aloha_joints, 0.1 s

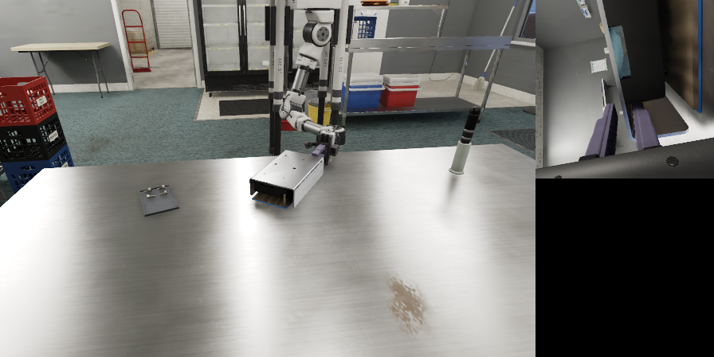R joints 77 22 -96 97 -65 -57 -7, 827 -130 70, 82 -58 0, -2 -3 -100, 19. Torso joints 690. Base. Camera 1790 -392 520, -88 9 -47, 11 99 -1
[1.340, 0.387, -1.677, 1.697, -1.139, -0.998, -0.123, 0.17, 0.690, 0.000, 0.000, 0.000]

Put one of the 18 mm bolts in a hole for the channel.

[1.492, 0.359, -1.856, 1.776, -1.176, -1.040, -0.140, 0.17, 0.690, 0.000, 0.000, 0.000]
